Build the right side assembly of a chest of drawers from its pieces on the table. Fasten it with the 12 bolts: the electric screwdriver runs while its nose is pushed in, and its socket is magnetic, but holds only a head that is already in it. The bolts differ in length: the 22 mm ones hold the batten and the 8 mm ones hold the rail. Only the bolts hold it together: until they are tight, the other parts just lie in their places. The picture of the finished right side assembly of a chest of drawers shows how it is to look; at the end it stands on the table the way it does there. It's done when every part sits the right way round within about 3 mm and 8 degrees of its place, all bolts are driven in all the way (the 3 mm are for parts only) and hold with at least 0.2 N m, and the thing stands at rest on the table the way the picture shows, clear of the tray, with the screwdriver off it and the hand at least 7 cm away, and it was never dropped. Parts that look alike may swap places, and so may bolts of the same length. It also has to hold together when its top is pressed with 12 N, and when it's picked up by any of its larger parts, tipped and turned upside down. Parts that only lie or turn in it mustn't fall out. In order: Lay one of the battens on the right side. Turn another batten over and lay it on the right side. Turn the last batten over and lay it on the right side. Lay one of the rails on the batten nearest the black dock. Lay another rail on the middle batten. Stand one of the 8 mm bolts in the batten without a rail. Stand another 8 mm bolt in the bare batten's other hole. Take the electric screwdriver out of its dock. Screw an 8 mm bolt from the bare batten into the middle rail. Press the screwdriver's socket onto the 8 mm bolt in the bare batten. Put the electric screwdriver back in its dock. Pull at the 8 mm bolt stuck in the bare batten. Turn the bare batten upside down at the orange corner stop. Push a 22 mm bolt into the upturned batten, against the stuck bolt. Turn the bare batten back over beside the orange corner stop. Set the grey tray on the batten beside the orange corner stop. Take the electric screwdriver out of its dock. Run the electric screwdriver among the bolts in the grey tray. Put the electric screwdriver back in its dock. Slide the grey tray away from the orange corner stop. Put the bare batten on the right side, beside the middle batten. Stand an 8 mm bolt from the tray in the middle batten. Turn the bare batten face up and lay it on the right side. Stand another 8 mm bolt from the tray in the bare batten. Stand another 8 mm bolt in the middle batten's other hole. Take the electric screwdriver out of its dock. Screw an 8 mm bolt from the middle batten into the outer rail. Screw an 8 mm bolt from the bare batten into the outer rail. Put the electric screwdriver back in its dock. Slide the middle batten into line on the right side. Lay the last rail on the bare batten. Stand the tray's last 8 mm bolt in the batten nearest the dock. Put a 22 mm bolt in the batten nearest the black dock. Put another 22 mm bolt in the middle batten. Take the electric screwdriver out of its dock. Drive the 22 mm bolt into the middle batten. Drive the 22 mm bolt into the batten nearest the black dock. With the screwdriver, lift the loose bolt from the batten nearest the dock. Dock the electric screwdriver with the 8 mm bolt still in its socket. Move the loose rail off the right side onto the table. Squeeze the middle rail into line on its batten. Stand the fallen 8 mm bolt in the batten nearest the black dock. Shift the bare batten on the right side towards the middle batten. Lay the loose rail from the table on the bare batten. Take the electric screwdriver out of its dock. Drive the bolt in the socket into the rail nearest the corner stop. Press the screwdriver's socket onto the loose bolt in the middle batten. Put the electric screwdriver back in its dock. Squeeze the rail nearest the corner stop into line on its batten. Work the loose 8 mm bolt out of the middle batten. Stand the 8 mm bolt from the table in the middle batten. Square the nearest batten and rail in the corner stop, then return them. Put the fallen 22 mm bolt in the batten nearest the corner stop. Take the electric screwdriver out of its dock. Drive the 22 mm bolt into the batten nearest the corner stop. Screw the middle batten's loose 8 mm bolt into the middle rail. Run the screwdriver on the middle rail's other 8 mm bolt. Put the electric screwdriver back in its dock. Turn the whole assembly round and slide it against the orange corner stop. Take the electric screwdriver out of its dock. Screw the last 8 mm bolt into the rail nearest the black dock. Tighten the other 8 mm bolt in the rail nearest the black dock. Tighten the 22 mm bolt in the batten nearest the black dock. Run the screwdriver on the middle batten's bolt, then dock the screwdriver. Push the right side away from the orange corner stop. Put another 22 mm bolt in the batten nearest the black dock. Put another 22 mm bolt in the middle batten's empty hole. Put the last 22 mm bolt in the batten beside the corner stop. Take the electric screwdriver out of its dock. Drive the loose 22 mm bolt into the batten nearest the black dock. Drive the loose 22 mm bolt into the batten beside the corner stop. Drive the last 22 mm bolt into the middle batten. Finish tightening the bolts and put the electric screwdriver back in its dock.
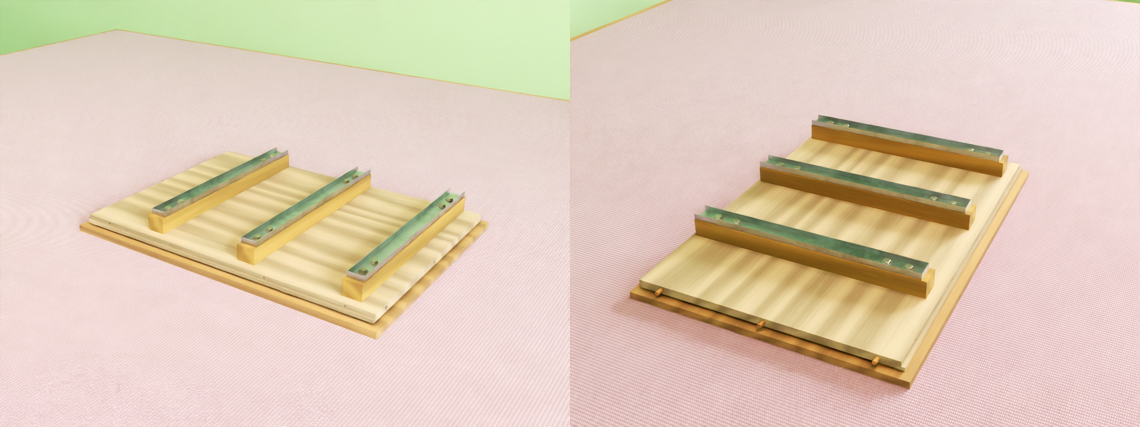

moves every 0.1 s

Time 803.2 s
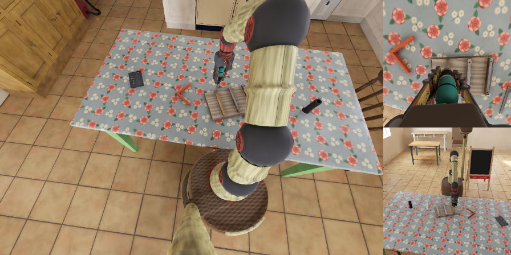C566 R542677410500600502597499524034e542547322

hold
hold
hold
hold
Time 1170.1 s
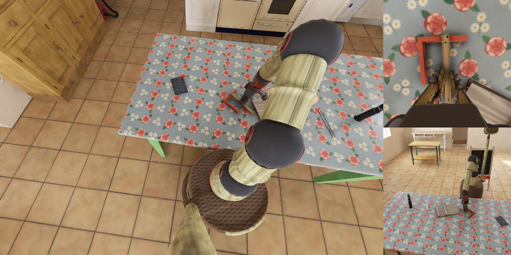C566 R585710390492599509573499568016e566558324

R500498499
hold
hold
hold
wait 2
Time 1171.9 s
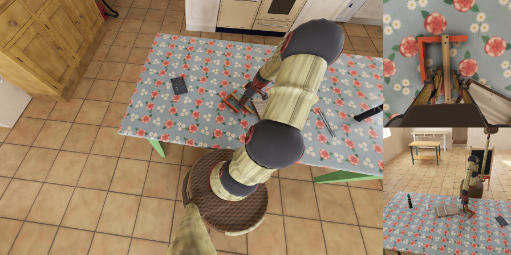C566 R585710389492599509573500568030e566558323

R500490498
R501487498
R501486497
R500486498
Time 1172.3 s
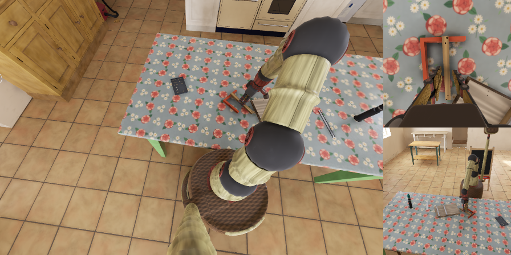C566 R585705389492599509573500568030e565556321

R500487498
R500490499
R500494499
R500496499
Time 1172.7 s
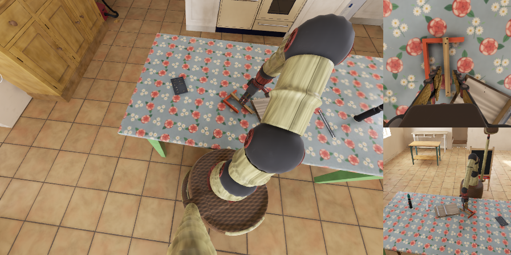C566 R585702389492599509573500568030e565554319

hold
hold
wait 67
R499497499
R499494498
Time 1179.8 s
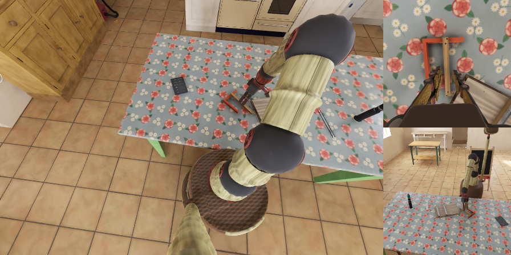C566 R585701389492599509573500568030e565553319

R497490499
R492488502500498499500
R483487506500495499481
R473489509500492500500
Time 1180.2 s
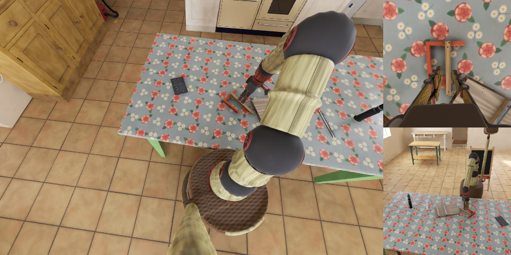C566 R582697390493599509571499570030e562551318

R464492513500490500500
R456497516499487499500
R451499517499485499500
R449500517499485499500
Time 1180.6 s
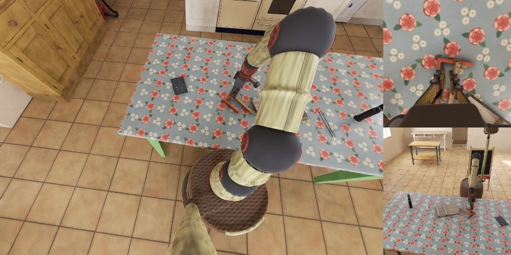C566 R564696397493600506557499582011e554552321

R450500516500485499500
R450500517500485500500
R450500517500485500500
R450501517500485499500
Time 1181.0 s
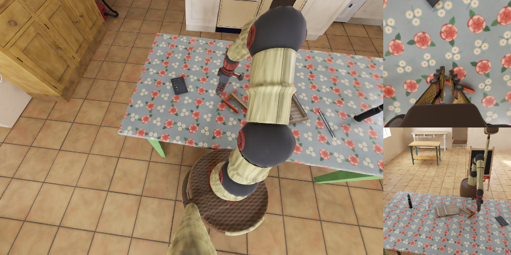C566 R543697404494600503538499593011e544554327

R450501516500485499500
R450500517500485500500
R450500518500485500500
R451499519500485499500
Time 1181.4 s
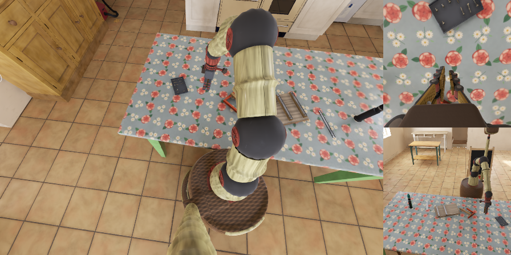C566 R521698412496600501516499599011e534559333

R452500518501485499500
R452500518501485500500
R451500517501485500500
R450501518500485499500
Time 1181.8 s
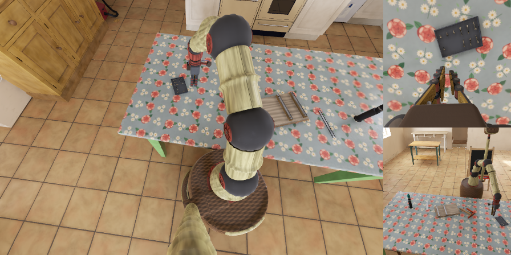C566 R503698418497600501496499600011e523565338

R450501518501486499500
R450502518501486500500
R455503516501487500500
R464506513501489500500
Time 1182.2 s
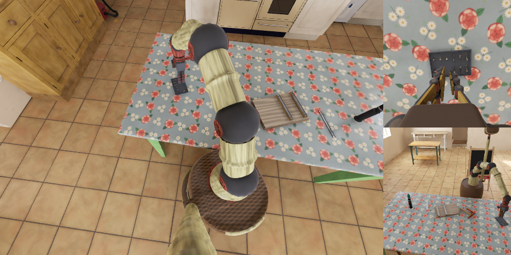C567 R479700427500600500473500596011e512574344

R475509508501492500500
R485511505501495501500
R493511502501498501500
R499509500
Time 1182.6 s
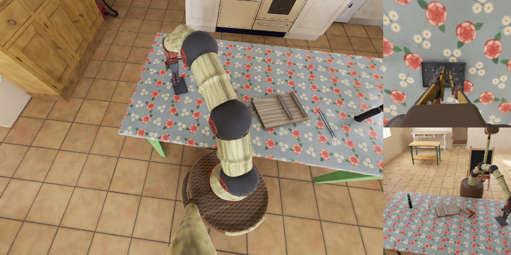C567 R471705429500600501465499594011e507580346

R501506499
R502502499
hold
hold
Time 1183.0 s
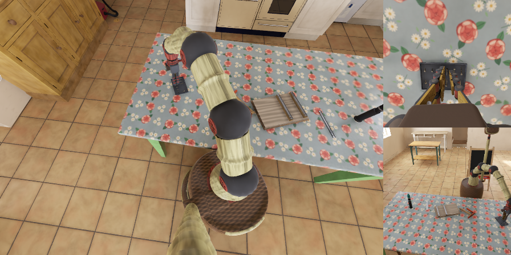C567 R471707429500600501465499594011e507581347

hold
R501499499
hold
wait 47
R501499499
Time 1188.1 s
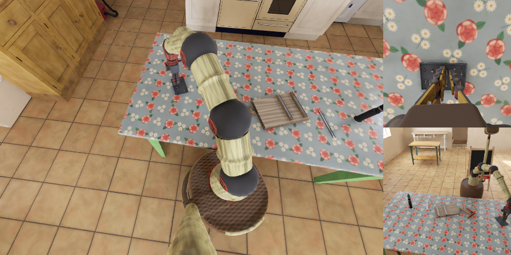C567 R471707429500600501465499594011e507581347

R501501499
R501504499
R502506499500501500500
R502506499
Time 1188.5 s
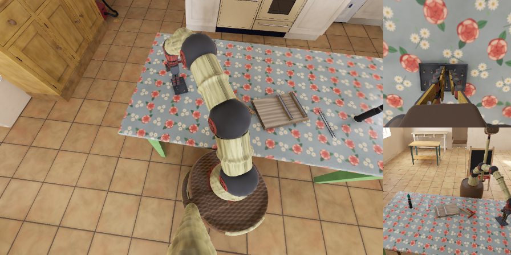C567 R471709429500600501466499594011e506582347

R502506500
R501505500
R501504499
hold
